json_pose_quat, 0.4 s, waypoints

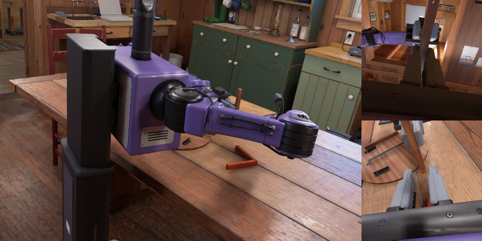R 488 -59 140, -12 93 -35, 99 13 1, 24. L 472 14 165, 14 -99 -8, 99 13 7, 10. Base. Camera -414 -996 639, 50 78 -38, 86 -49 12
{"right": {"position": [0.488, -0.059, 0.140], "rotation": [0.426, -0.540, -0.620, -0.377], "gripper": 0.024}, "left": {"position": [0.472, 0.014, 0.165], "rotation": [0.526, 0.502, 0.538, -0.426], "gripper": 0.010}, "base": [0.000, 0.000, 0.000]}

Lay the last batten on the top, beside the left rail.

{"left": {"position": [0.451, 0.032, 0.143], "rotation": [0.434, 0.673, 0.539, -0.262], "gripper": 0.000}, "base": [0.000, 0.000, 0.001]}
